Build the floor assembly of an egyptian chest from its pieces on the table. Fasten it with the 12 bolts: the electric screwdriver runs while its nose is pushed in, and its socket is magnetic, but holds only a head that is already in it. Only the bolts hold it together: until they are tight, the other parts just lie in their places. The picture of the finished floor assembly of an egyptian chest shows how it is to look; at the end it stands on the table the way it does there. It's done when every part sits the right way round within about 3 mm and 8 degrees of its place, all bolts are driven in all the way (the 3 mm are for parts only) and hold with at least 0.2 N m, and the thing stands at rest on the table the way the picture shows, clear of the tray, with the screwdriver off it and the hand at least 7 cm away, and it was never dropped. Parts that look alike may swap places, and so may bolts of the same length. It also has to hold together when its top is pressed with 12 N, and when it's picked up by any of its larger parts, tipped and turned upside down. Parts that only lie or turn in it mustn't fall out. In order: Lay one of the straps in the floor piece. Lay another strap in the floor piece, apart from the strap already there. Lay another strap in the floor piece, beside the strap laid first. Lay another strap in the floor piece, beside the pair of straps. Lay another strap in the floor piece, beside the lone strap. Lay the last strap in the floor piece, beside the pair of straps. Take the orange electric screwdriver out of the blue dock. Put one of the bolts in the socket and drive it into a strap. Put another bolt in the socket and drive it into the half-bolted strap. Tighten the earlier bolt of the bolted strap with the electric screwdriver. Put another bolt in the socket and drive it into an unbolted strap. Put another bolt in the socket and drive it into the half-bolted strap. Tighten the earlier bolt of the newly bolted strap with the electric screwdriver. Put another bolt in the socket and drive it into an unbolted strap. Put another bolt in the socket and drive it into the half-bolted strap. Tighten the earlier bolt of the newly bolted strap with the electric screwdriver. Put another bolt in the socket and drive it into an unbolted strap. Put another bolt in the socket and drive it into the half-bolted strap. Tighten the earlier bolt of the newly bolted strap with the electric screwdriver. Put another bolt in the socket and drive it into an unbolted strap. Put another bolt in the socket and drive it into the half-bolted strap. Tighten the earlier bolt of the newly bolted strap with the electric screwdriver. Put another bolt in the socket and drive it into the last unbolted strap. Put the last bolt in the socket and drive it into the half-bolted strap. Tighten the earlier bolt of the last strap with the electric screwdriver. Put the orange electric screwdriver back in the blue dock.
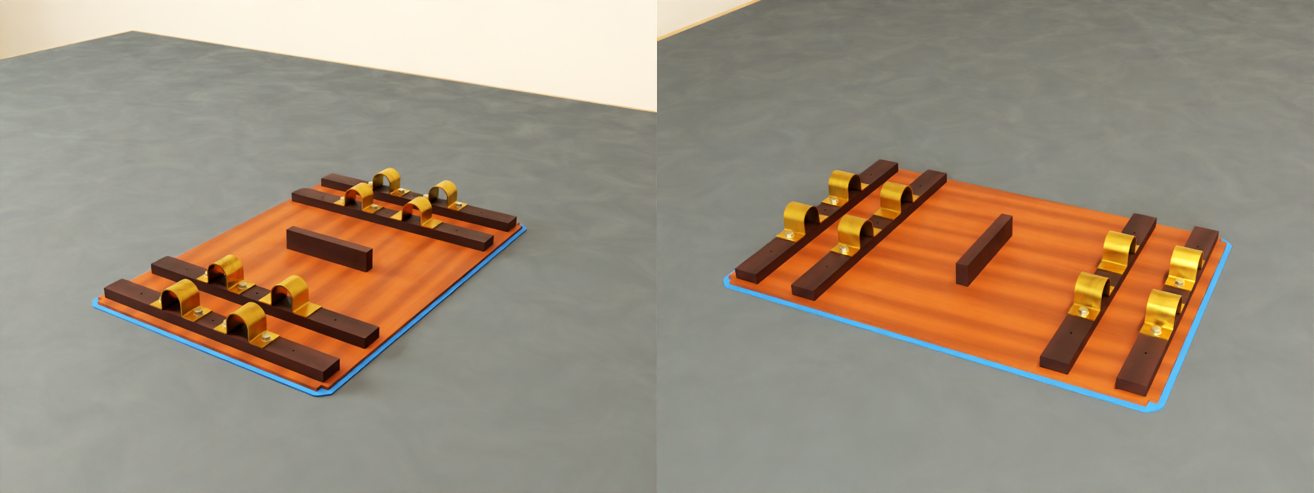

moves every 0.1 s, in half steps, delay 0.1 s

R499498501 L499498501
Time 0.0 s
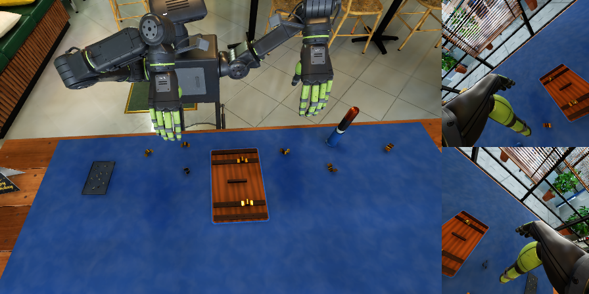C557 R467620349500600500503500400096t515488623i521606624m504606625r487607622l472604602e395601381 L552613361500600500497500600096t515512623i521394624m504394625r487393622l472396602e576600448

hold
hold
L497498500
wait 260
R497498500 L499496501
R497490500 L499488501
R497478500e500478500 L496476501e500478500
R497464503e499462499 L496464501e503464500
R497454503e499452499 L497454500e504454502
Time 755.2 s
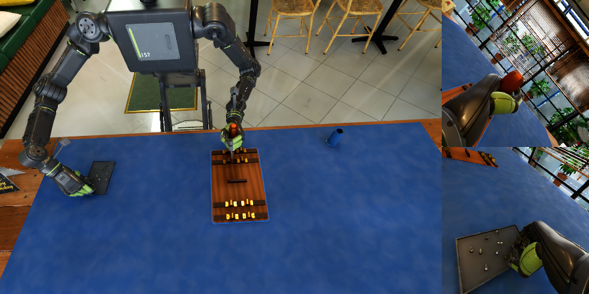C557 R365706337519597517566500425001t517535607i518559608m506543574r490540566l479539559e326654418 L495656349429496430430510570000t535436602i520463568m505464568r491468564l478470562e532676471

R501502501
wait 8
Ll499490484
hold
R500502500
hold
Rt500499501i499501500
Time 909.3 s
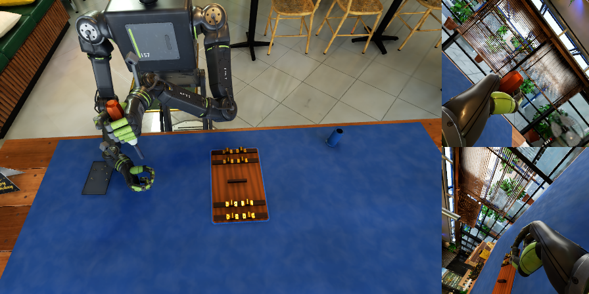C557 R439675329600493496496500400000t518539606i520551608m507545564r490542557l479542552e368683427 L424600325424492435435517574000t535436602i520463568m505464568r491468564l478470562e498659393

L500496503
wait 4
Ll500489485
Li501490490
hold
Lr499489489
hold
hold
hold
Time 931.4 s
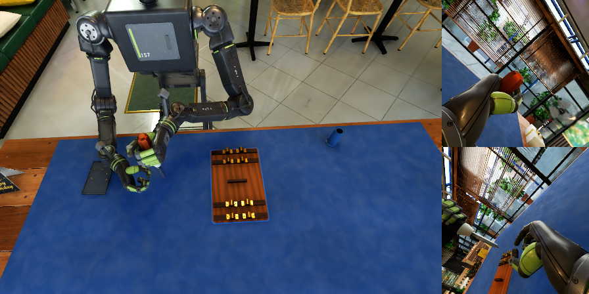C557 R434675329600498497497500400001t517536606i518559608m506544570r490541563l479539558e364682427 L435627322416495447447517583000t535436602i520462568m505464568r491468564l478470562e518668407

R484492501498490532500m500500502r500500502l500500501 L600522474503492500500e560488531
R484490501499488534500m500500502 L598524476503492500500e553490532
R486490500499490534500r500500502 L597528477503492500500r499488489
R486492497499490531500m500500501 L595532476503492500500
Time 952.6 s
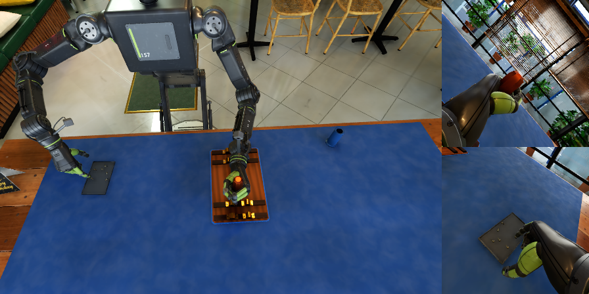C557 R359696355520596521530514406053t515500624i515593625m506543574r490541566l479539560e310636436 L496660304429496430430512571000t535436602i520462568m505464568r491468564l478470562e526676428

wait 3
L500496503
Lm500490490
hold
hold
Ll499490484
hold
hold
L501492504501502499500
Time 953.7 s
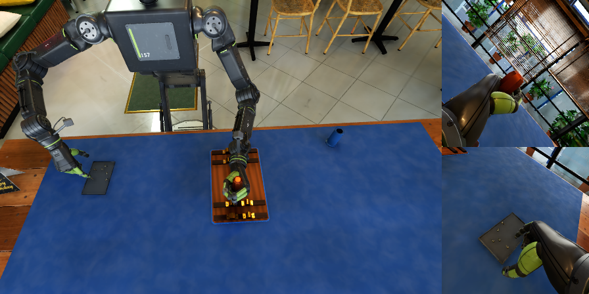C557 R359696355520596521530514406053t515500624i515593625m506543574r490541566l479539560e310636436 L496660304429496430430512571000t535436602i520463568m505464568r491468564l478470562e526676428

L498484504501504499500r499488489
L496478504500508500500
L489480503500508500500l500489485
L480484502
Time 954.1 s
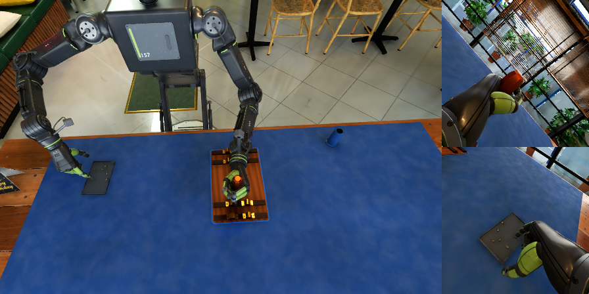C557 R359696355520596521530514406053t515500624i515593625m506543574r490541566l479539560e310636436 L495658304426496433433511573000t535436602i520463568m505464568r491468564l478470562e530673427

L473490504501504499500
L470496503
L474500502
L483506502
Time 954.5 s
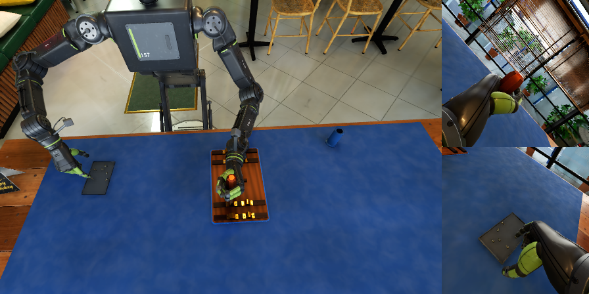C557 R359696355520596521530514406053t515500624i515593625m506543574r490541566l479539560e310636436 L490657305424496435435511575000t535436602i520463568m505464568r491468564l478470562e529673426

L491512503
L497516503
L501516501
L501512501
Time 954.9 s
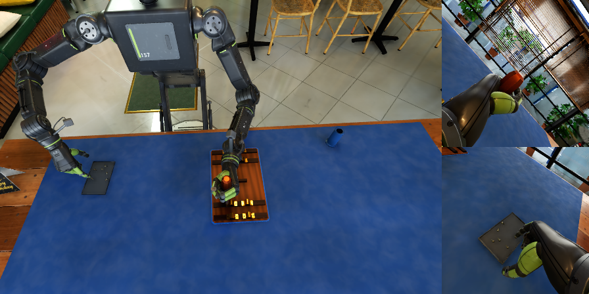C557 R359696355520596521530514406053t515500624i515593625m506543574r490541566l479539560e310636436 L487659305424496435435511575000t535436602i520463568m505464568r491468564l478470562e526676427

L500506500
L500504500
L500506500
L500508500
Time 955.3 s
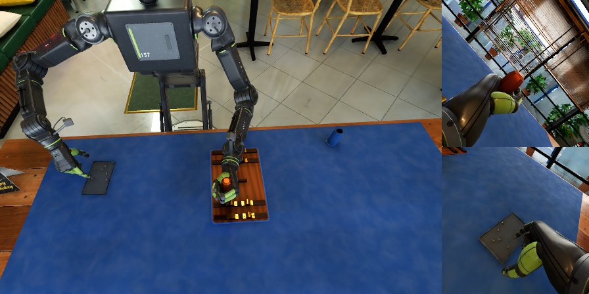C557 R359696355520596521530514406053t515500624i515593625m506543574r490541566l479539560e310636436 L487661304424496435435511575000t535436602i520463568m506464568r491468564l478470562e524676427

L503508500
hold
L504506502
L503508503
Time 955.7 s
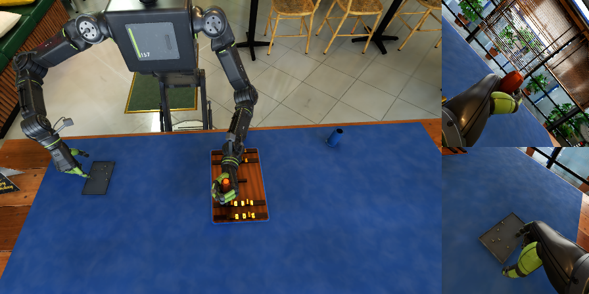C557 R359696355520596521530514406053t515500624i515593625m506543574r490541566l479539560e310637436 L487662304424497435435511575000t535436602i520462568m506464568r491468564l479470562e524676426

L504508504r498488490
hold
L504508502
L500508500499500501500
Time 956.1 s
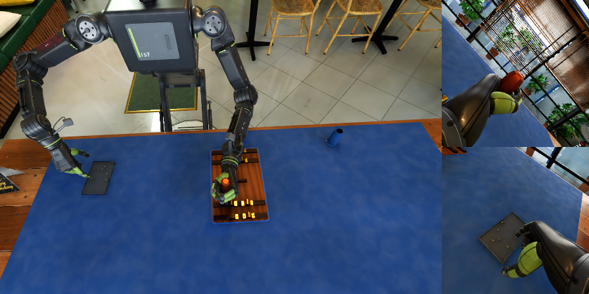C557 R359696355520596521530514406053t515500624i515593625m506543574r490541566l479539560e310637436 L487662304425498434435511575000t535436602i520463568m506464568r491468564l479470562e524676427

Lr499489489
L501506501
hold
hold
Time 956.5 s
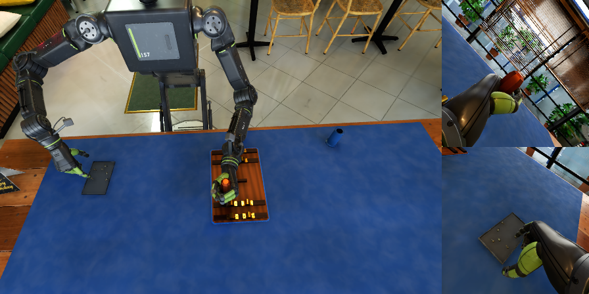C557 R359696355520596521530514406053t515500624i515593625m506543574r490541566l479539560e310637436 L487663304425498434434512575000t535436602i520462568m506464568r491468564l479470562e524677427

L504506502
hold
hold
Ll499490485
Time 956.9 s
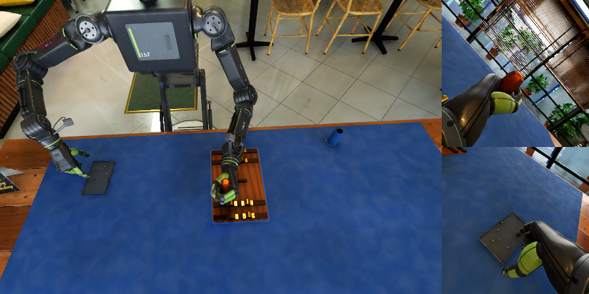C557 R359696355520596521530514406053t515500624i515593625m506543574r490541566l479539560e310637436 L487663304425498434434511575000t535436602i520462568m506464568r491468564l479470562e524677427

hold
L501506501
L501506501
hold
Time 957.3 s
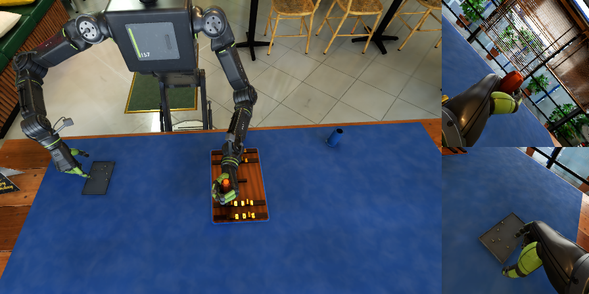C557 R359696355520596521530514406053t515500624i515593625m506543574r490541566l479539560e310636436 L487663304425498434434511574000t535436602i520462568m506464568r491468564l478470562e523677427

hold
hold
hold
hold
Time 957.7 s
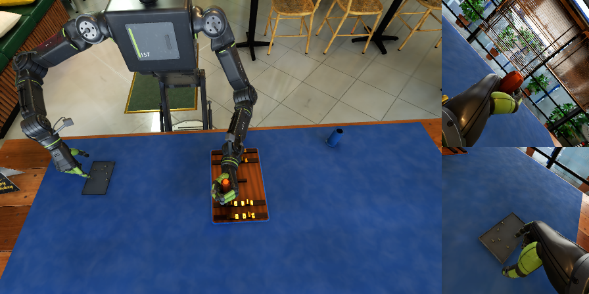C557 R359696355520596521530514406053t515500624i515593625m506543574r490541566l479539560e310636436 L487663304425498434434511575000t535436602i520462568m506464568r491468564l478470562e524677427

hold
hold
hold
Lr498489488
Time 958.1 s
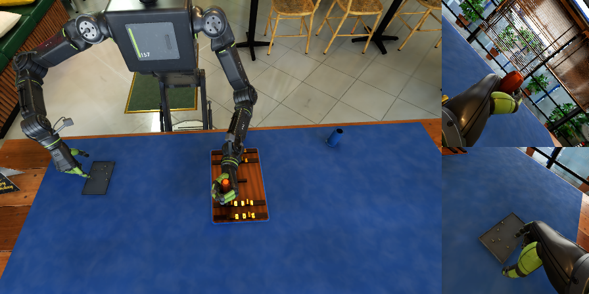C557 R359696355520596521530514406053t515500624i515593625m506543574r490541566l479539560e310636436 L487663304425498434434511575000t535436602i520462568m506464568r491468564l478470562e524677427

hold
hold
hold
hold
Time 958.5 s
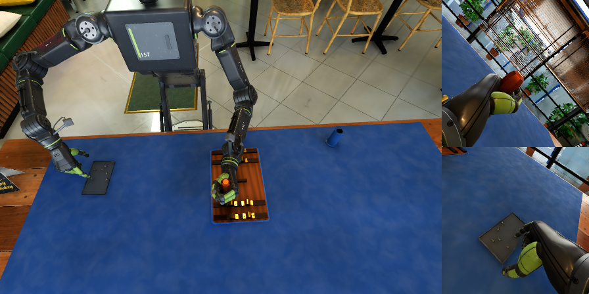C557 R359696355520596521530514406053t515500624i515593625m506543574r490541566l479539560e310637436 L487663304425498434434511575000t535436602i520462568m506464568r490468564l478470562e524677427

Lr499489489
L504504502499498501500
L507500502499494501500
L507496502497492503500
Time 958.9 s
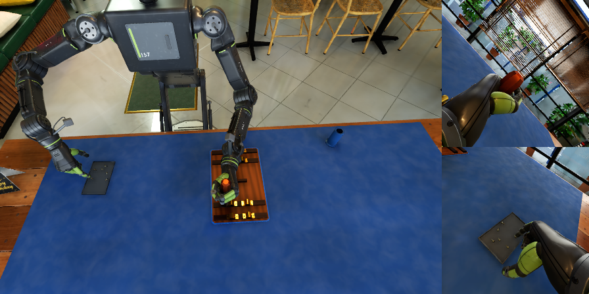C557 R359696355520596521530514406053t515500624i515593625m506543574r490541566l479539560e310637436 L487663304425498433434512574000t535436602i520462568m506464568r491468564l478470562e522677427

L507494502499492501500
L506490503i502491489e496502501
L504486502e501498499
L503482503e509496497
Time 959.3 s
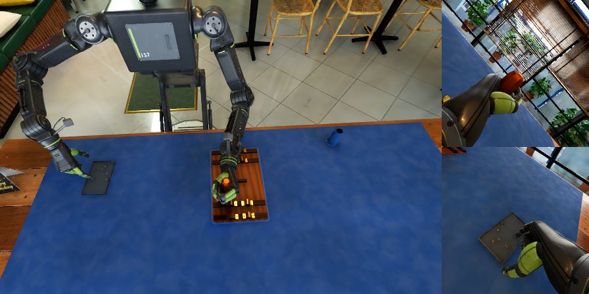C557 R359696355520596521530514406053t515500624i515593625m506543574r490541566l479539560e310636436 L488662304429497430430511571000t535436602i520463568m506464568r491468564l478470562e520679428

Le510494496
Le509496497
L501496501e506498497
Li501490490e504498499
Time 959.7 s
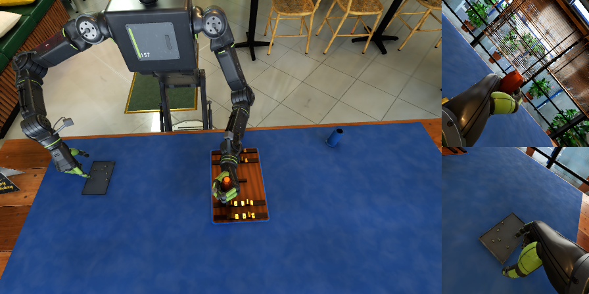C557 R359696355520596521530514406053t515500624i515593625m506543574r490541566l479539560e310636436 L488660304428496430430511571000t535436602i520463568m506464568r491468564l478470562e521678427

Ll500489484e504496499
Le504496499
L500498503e504498499
Le504498499
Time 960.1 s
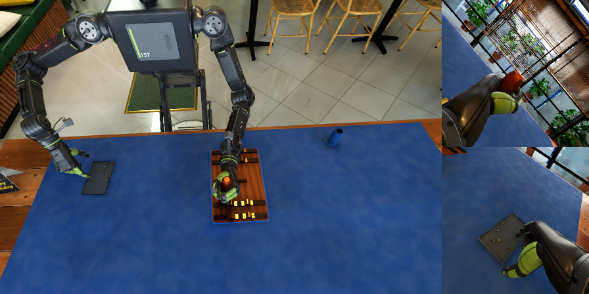C557 R359696355520596521530514406053t515500624i515593625m506543574r490541566l479539560e310636436 L488660304428496430430511571000t535436602i520463568m506464568r491468564l479470562e521678427

Le504498499
Le504498499
hold
Li501490490
hold
hold
hold
hold
Ll500490485
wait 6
Li500491489l499490485
hold
hold
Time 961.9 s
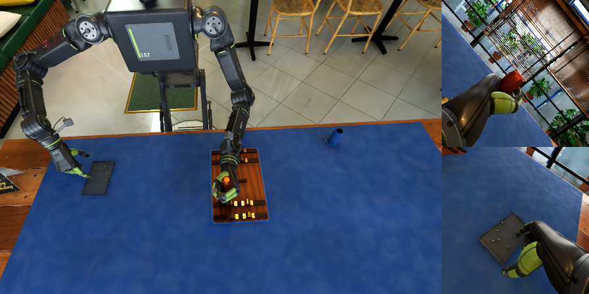C557 R359696355520596521530514406053t515500624i515593625m506543574r490541566l479539560e310636436 L488660304428496430430511571000t535436602i520462568m505464568r491468564l478470562e521678427

hold
hold
Li501490490
hold
hold
hold
Ll500489485
hold
hold
hold
Li502491489r499488489
Lm499490491
hold
hold
hold
hold
hold
Lm500490490
hold
Li501490490
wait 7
Ll499490485
hold
hold
hold
hold
hold
hold
Lm500490490
hold
hold
Li500490490
hold
Ll500489485
hold
hold
Li501491489
hold
hold
hold
hold
Li502491490
hold
hold
hold
hold
Lr498489489
hold
hold
Li501490490
hold
hold
Ll499490485
R500500500
R499504496
R497510491 Lr499489489
R496516490499500501500
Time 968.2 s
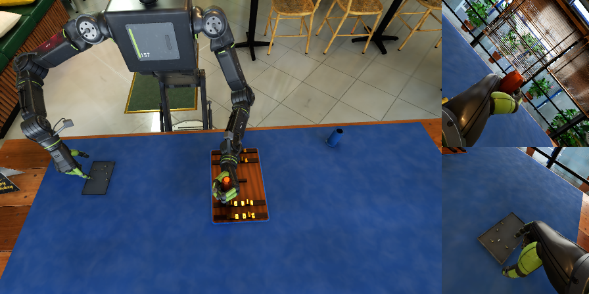C557 R359697354520596521530514406053t515500624i515593625m506543574r490541566l479539560e310637435 L488660304428496430430511571000t535436602i520462568m505464568r490468564l478470562e521678427

R496516493
R497508500
R500502506
R503500511 Lm500490491
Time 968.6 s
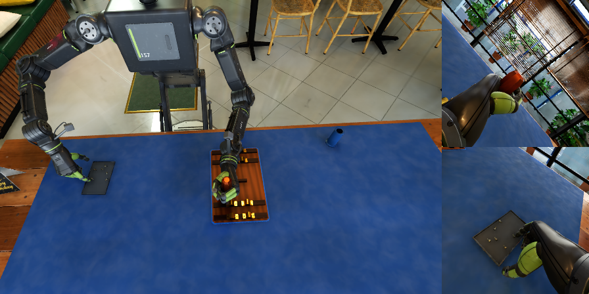C557 R358700353519596520530514406053t515500624i515593625m506543574r490541566l479539560e311639434 L488660304428496430430511571000t535436602i520462568m505464568r491468564l478470562e521678427

R505498514
R507498516 Li501491489
R510498513
R512496510
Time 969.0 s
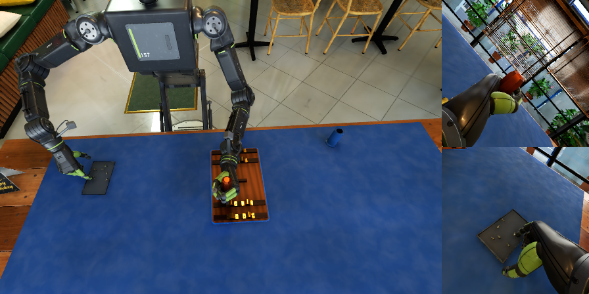C557 R359701356519596520530514406053t515500624i515593625m506543574r490541566l479539560e310638436 L488660304428496430430511571000t535436602i520463568m506464568r491468564l478470562e521678427

R514496509 Ll500489485
R514498509
R515498505
R514498500
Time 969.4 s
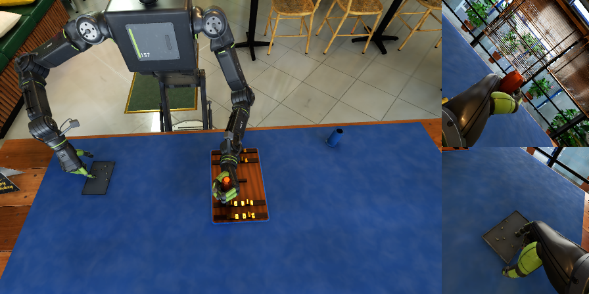C557 R361700357519596520530514406053t515500624i515593625m506543574r490541566l479539560e310638436 L488660304428496430430511571000t535436602i520463568m506464568r491468564l478470562e521678427

R513496499 Lm500490490
R510498499
R507496499t501505498i500493494
R503490500t501511492i501487484 Li500490490
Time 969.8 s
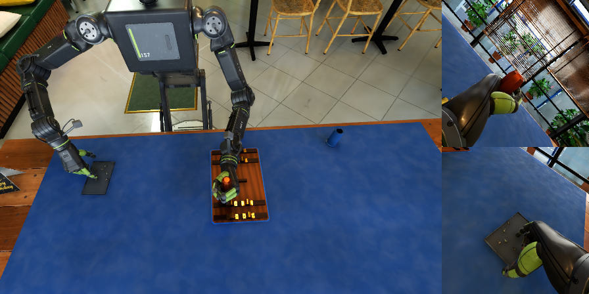C557 R364701356519596520530514406052t515500624i515592625m506543574r490541566l479539560e311639435 L488660304428496430430511571000t535436602i520463568m506464568r491468564l478470562e521678427

R503482500t501514483i501487483
R503480497t500510485i501490489
R503482492497502500500t500510490i501490497
R505490487494504500500t501510497i502488500 Lr499488489
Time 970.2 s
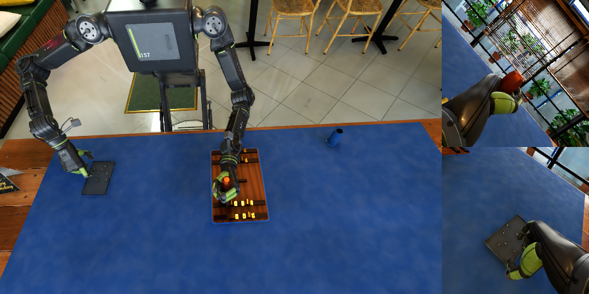C557 R364697355519596519529513405026t516517607i516573608m506543574r490541566l479539560e311639435 L488660304428496430430511571000t535436602i519462568m506464568r491468564l478470562e521678427

R505498485493504498500t501512499i501488500
R505504482492504497500t501509500i501490500 Li501491490
R503506480492504497500i501495500
R505508482493504498500t500505500i500497500
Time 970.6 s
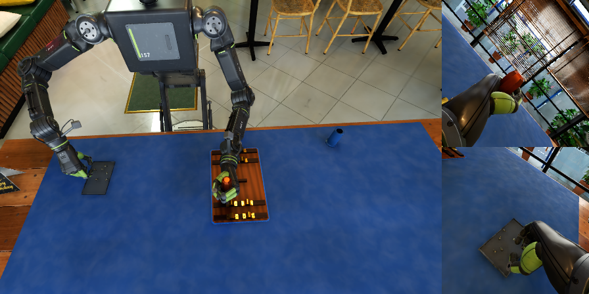C557 R365698350522597514527508404008t517529607i518561608m506543574r490541566l479539560e312641434 L488660304428496430430511571000t535436602i520462568m506464568r491468564l478470562e521678427

R505512482493504498500t500504500i500499500
R505514482492504497500t500500498i501494497m500500499r500500499l500500499 Li502491489
R503516483492504500500t501508495i502487493m500500497r500500497l501500497
R503514489494504500500t502515491i504483489m500500497
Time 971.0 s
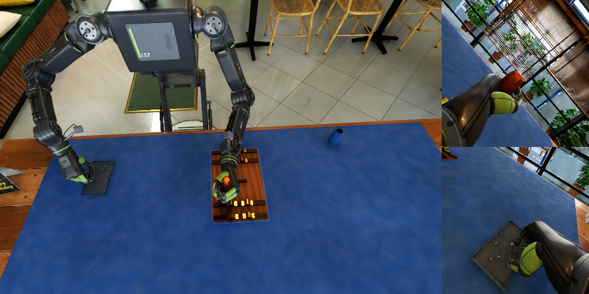C557 R366701346523597508524503403003t517532606i519557606m506543573r490541566l479539559e314644433 L488660304428496430430511571000t535436602i520463568m506464568r491468564l479470562e521678427

R503508494496502498500t502513494i502490494m500500497r500500497l501501497
R501502499t499497504i498509505m500500502r500500502l500500502
Rt499496504l500500502 Lm499490490
Li501490490
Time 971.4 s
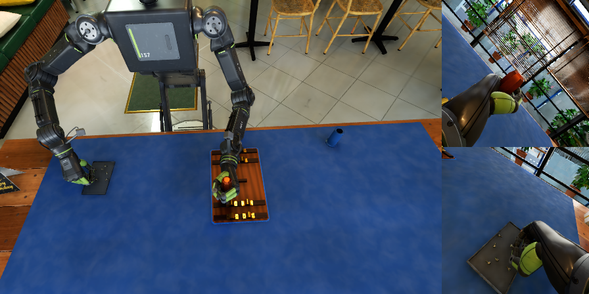C557 R366703345524597506523500403000t518538604i519554605m506543572r491540564l479539558e315646433 L488660304428496430430511571000t535436602i520463568m506464568r491468564l479470562e521678427

Rm500501502l500500501 Ll499490485
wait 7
Lr499489489
Lm500490490
hold
R501500499500502500500
R502502496500504500500 Li501490490
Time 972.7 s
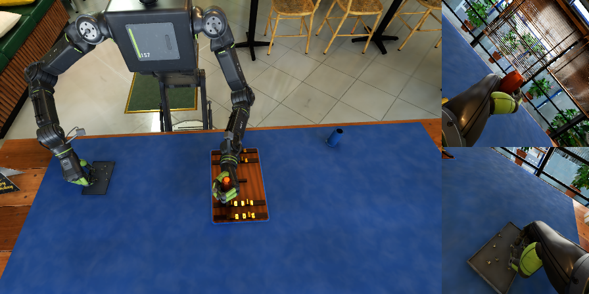C557 R366703345524597506523500403001t517535606i518559608m507544574r490541566l479539559e315646433 L488660304428496430430511571000t535436602i520462568m505464568r491468564l478470562e521678427

R504506493500506500500
R507512493500506500500
R506512494500506500500
R503510497 Ll500489485
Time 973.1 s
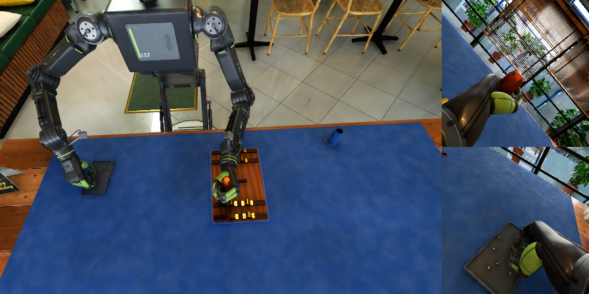C557 R367706343524597505518500402001t517535606i518559608m507544574r490541566l479539559e317649432 L488660304428496430430511571000t535436602i520462568m505464568r491468564l478470562e521678427

R500508500
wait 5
Lr498489489
hold
Li501491489
hold
R501500501
hold
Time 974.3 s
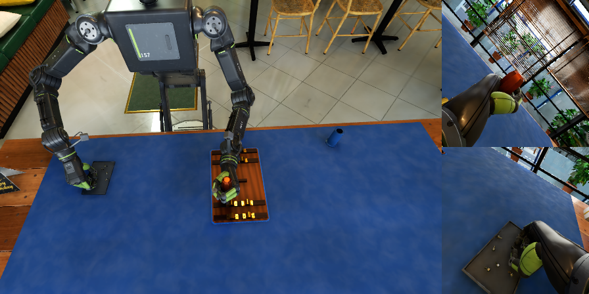C557 R367707342524597505518500402001t517535606i518559608m507544574r490541566l479539559e317650432 L488660304428496430430511571000t535436602i520463568m505464568r490468564l478470562e521678427

R501502501
Rt500499501 Lm500490491
hold
Lr499489489
R500500503
hold
Rt500504501i500496501
hold
Ri501495500
Rt500502500i501495500 Ll499490485
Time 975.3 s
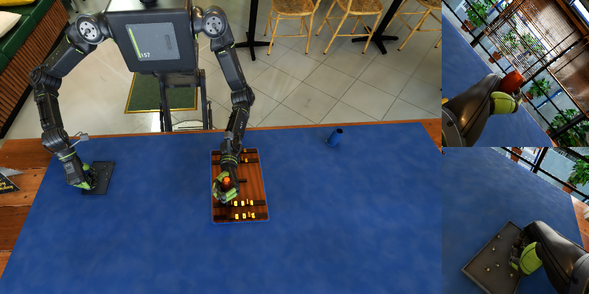C557 R367707342524597505518500402000t518538607i518556608m507544574r490541566l479539559e317650432 L488660304428496430430511571000t535436602i520463568m506464568r491468564l479470562e521678427

Rt500503500 Lm500490490
R501502501
Rt500499499i500499499
Rt500500499i500498499m500500498r500500499l500500499 Li501490490
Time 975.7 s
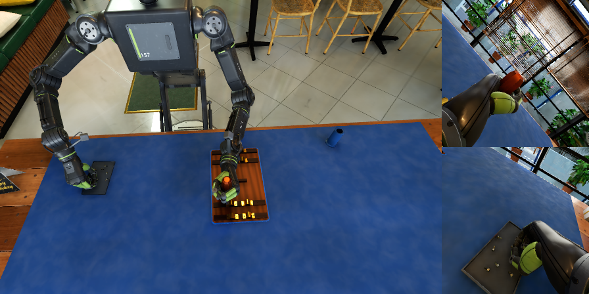C557 R367707342524597504518500402000t518540607i519552609m507544574r490541566l479539559e317650432 L488660304428496430430511571000t535436602i520463568m506464568r491468564l478470562e521678427

Rm500500497r500500498l500501498
R500500503
Rm500500498r499500498
Rl500500499
